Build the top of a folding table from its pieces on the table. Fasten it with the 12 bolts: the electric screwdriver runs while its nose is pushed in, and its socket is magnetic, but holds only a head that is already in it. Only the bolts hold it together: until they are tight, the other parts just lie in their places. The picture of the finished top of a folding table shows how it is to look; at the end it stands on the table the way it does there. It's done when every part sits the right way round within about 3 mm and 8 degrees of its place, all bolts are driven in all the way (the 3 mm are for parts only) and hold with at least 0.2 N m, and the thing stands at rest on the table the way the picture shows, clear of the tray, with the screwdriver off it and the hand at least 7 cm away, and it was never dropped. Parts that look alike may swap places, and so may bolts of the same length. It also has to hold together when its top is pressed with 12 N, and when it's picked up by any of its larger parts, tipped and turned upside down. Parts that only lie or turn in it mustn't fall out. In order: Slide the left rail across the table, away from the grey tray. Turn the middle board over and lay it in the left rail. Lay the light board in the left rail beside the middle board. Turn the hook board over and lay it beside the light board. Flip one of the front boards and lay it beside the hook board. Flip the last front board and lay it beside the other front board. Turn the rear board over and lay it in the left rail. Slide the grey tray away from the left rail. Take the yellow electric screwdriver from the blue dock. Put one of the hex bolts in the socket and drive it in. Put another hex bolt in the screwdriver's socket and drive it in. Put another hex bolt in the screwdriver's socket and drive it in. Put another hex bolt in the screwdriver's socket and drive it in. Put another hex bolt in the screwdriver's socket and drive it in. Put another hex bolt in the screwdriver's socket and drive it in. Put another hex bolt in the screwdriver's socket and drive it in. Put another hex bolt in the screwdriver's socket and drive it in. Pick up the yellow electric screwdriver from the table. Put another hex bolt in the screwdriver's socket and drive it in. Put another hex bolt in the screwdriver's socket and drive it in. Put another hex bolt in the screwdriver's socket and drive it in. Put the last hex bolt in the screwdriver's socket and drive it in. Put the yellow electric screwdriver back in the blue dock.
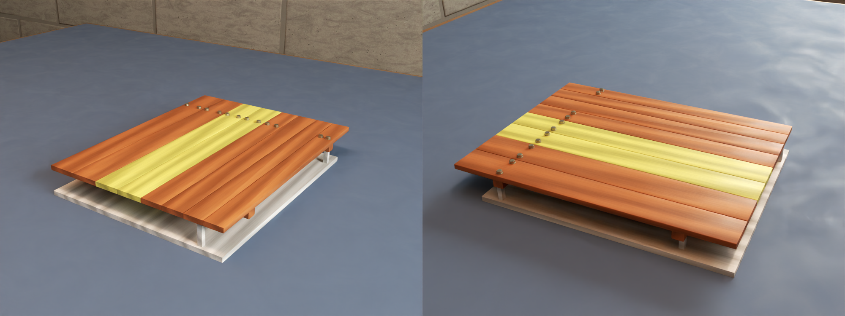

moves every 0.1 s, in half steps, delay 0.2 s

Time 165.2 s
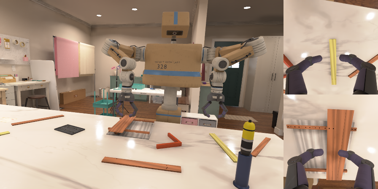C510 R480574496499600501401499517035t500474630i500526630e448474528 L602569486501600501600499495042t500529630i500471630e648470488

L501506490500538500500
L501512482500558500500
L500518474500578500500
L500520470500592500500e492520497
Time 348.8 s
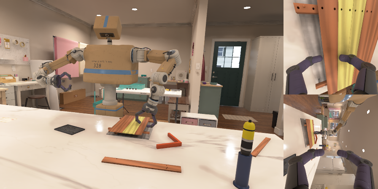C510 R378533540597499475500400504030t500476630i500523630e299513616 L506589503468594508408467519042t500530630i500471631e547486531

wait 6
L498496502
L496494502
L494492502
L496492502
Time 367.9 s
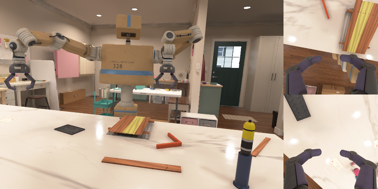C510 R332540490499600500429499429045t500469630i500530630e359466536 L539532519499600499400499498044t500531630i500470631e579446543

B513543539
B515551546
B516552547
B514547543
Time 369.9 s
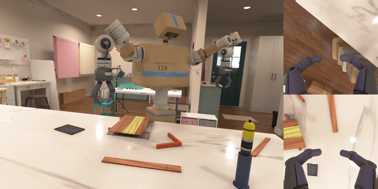C510 R461540424500600500466500406045t500469630i500530630e467466478 L636531540501600499410500456044t500531630i500470631e664446579

B533537543
B533537543
B531536541
B526530534
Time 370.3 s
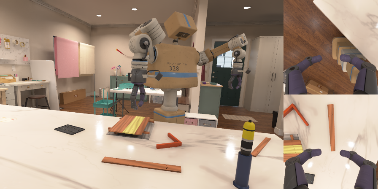C510 R494540412499600500476500403045t500469630i500530630e496466467 L657532544500600499415499447044t500531630i500470631e680446587

B519520524
B510510512
hold
hold
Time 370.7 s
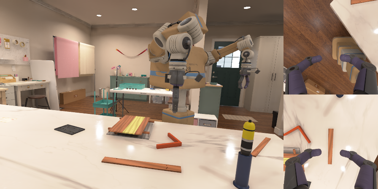C510 R529540404499600500486499401045t500469630i500530630e522466458 L677532552500600499421499438044t500531630i500470631e695446596

hold
hold
hold
hold
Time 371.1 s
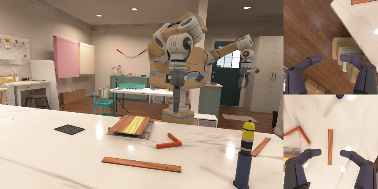C510 R528540404500600500486500401045t500469630i500530630e524466458 L676531552501600499421500438044t500531630i500470631e696446597

hold
hold
hold
hold
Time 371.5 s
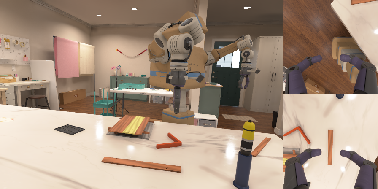C510 R528540404499600500486500401045t500469630i500530630e524466458 L676532552500600499421500438044t500531630i500470631e695446596

hold
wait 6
R498500506e512514499 L500500502
R498510506e520530499 L500512502e510532493
R500526506e520546499 L498526502e515560491
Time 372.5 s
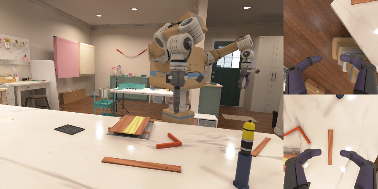C510 R528540404500600500486500401045t500469630i500530630e524466458 L676532552500600499421500438044t500531630i500470631e695446596

R502540506e514554497 L500540504e515576491
R501550508e510562497 L500550504e513584491
R499556508e508566497 L498558502e509584491
R498562506e506570498 L498562502e503576492
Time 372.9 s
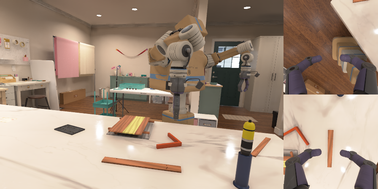C510 R528546404500600500486500401045t500469630i500530630e527474457 L676537552500600499421500438044t500531630i500470631e698457596

R498562506e502570496 L500562502e500570496
R499560508e500568496 L500560504e498566498
R498550506e494558496 L498554504e496560500
R500538506e488542497 L498538502e494546500
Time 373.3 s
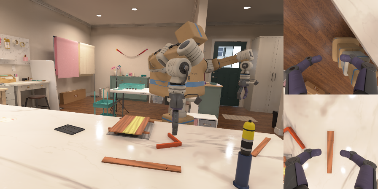C510 R528561404500600499486499401045t500469630i500530630e528488456 L677553552500600499421500438044t500531630i500470631e700473594

R500526506e484530499 L498526502e492534503
hold
hold
hold
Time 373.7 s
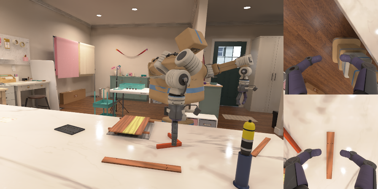C510 R528570404499600499486499401045t500469630i500530630e526496456 L676561552500600499421500438044t500531630i500470631e701483594

hold
hold
L500500502
hold
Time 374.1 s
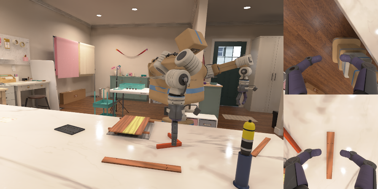C510 R528569404500600499486499401045t500469630i500530630e526497456 L676561552500600499421500438044t500531630i500470631e701483594

hold
hold
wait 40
R493502509
R483510509e472498498
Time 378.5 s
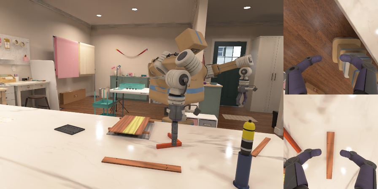C510 R528569404500600500486500401045t500469630i500530630e526497456 L676561552500600499421500438044t500531630i500470631e701483594

R465522513
R449534518
R431548519
R419554520
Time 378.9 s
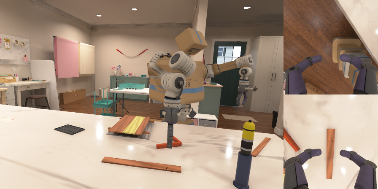C510 R523573405499600500486500401045t500469630i500530630e519496455 L677561552500600499421500438044t500531630i500470631e701483594

R417558520
R423556518
R441550514498498500500
R459542511
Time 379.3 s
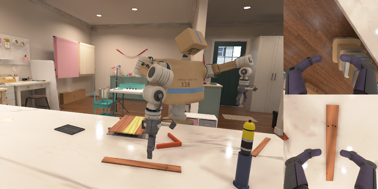C510 R506586408499600500486500401045t500469630i500530630e502502457 L676561552500600499421500438044t500531630i500470631e701483594

R477532508
R490522505
R498516504
R502508504
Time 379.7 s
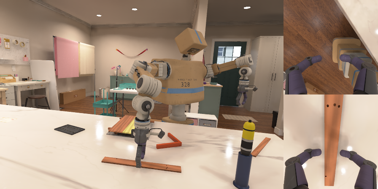C510 R498595409499600499486499401045t500469630i500530630e496507459 L676561552500600499421500438044t500531630i500470631e701483594

R502502504
hold
R500500504
Ri500500501
hold
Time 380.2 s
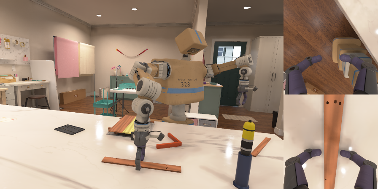C510 R498597409499600499486499401045t500469630i500530630e496508459 L676561552500600499421500438044t500531630i500470631e701483594

hold
hold
hold
hold
hold
Rt500500501i500500502
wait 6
Ri500501501
hold
hold
hold
Rt500506500i500495500
hold
Rt500506500
Ri500495500
Rt500502500i500495500
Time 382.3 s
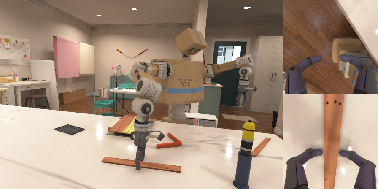C510 R498597409499600499486499401038t500473630i500528630e496508459 L676561552500600499421500438044t500531630i500470631e701483594

Rt500497500
Rt500501499i500494498
Rt500507497i500487494
Rt500513494i500481490
